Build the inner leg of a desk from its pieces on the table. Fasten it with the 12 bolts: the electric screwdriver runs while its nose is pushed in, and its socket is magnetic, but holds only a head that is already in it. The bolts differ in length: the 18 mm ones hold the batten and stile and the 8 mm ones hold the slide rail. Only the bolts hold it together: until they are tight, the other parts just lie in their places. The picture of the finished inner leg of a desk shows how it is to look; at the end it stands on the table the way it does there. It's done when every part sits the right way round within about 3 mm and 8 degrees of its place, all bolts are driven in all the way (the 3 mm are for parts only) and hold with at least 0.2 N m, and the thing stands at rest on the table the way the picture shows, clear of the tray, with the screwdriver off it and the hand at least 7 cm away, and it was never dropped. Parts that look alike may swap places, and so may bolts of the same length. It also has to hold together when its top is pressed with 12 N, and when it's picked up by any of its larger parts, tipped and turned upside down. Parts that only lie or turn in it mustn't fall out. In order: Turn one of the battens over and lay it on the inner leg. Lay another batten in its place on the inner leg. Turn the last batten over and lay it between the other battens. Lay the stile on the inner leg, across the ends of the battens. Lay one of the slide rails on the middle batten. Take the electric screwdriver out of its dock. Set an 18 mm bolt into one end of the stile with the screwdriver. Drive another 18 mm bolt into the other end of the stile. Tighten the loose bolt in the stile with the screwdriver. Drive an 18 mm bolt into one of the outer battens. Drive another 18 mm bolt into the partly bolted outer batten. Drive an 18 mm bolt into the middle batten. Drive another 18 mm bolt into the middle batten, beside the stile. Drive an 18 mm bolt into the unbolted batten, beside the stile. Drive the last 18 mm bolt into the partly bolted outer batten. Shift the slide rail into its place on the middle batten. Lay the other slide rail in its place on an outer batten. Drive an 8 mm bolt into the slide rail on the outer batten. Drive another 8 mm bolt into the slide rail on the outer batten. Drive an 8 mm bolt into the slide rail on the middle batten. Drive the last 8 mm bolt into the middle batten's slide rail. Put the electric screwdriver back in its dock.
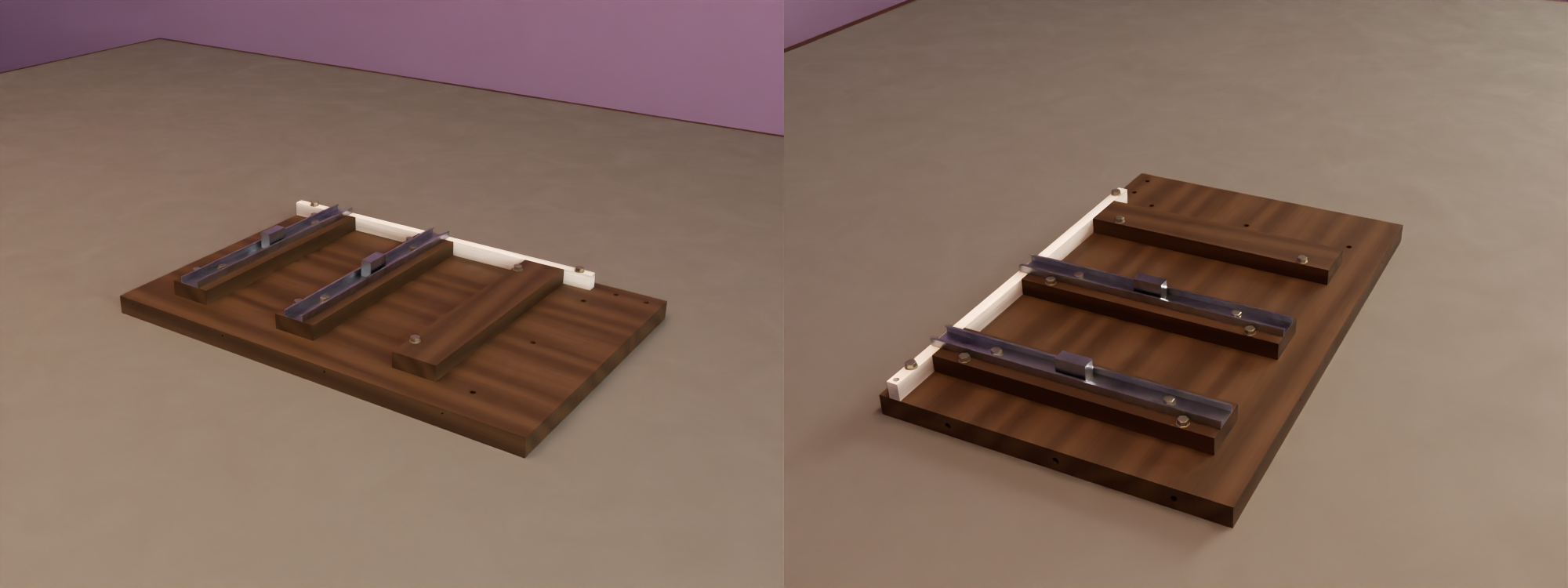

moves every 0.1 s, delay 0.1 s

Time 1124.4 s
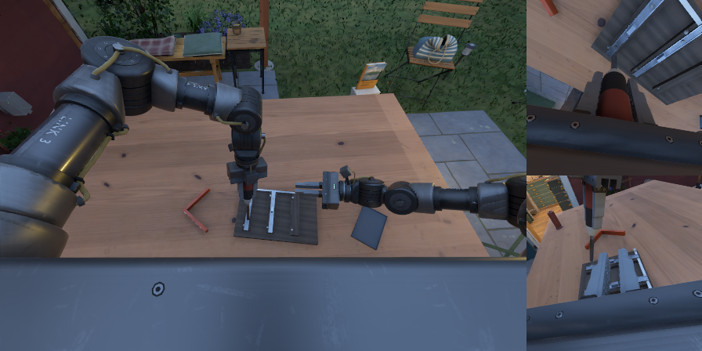C560 R527651319404521516516500599013e637594283 L486655313497593464593516532031e439560328 E500560

L451501495503501500500
L452498492503501499500
L451498489504500500500
L451497486504500500500e454492488
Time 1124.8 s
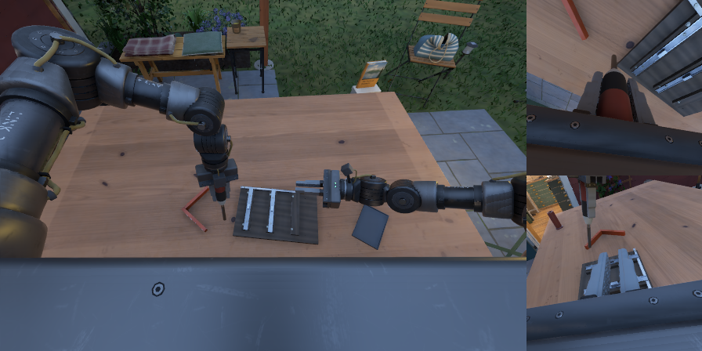C560 R527649319404521516516500599013e637592283 L465653311497595469594513532031e417556326 E500560

L452496484503500500500
L454496483503500500500
L453496482503500500500
L453494482504500500500
